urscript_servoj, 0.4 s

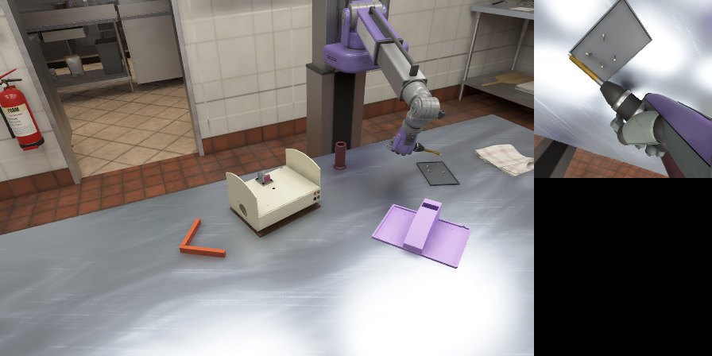R joints 18 78 246 -8 -106 -3, 594 -188 82, -89 16 -42, 38 -20 -90, 0, tips 36 66 101, 19 31 76, 6 28 74, -8 26 69, -19 29 64. Torso joints 682. Base. Camera 1546 -1001 711, -80 26 -53, 35 93 -6
servoj([0.3063, 1.3591, 0.246, -0.1399, -1.8483, -0.0447])
rq_move(255)
set_thumb([0.036, 0.066, 0.101])
set_index([0.019, 0.031, 0.076])
set_middle([0.006, 0.028, 0.074])
set_ring([-0.008, 0.026, 0.069])
set_little([-0.019, 0.029, 0.064])
set_torso([0.682])
set_base([0.000, 0.000, 0.0000])

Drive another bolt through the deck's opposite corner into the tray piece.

servoj([0.3088, 1.3601, 0.245, -0.1366, -1.8444, -0.0477])
set_thumb([0.034, 0.073, 0.097])
set_index([0.020, 0.029, 0.052])
set_middle([0.006, 0.028, 0.071])
set_ring([-0.009, 0.029, 0.053])
set_little([-0.015, 0.030, 0.062])
set_base([0.001, -0.013, 0.0000])
